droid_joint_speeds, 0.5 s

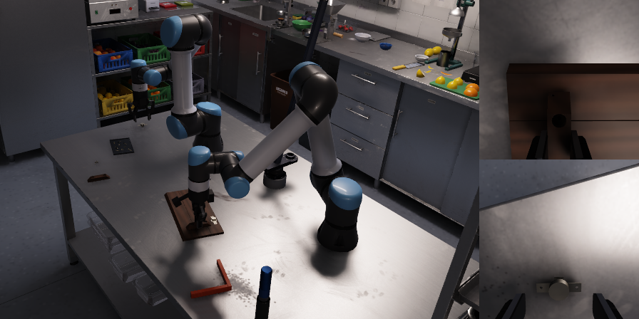R joints -88 5 133 133 89 -163, 215 -797 812, 2 8 -100, -97 26 0, 63. L joints 25 18 118 136 90 7, 455 84 804, -1 0 -100, -31 -95 1, 19. Camera 1267 1269 1892, -56 -67 -50, -79 62 5

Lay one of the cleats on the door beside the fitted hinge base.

[0.00, 0.00, 0.00, 0.00, 0.00, 0.00, 0.26, 0.00, 0.01, 0.01, 0.02, 0.00, 0.00, 1.00]
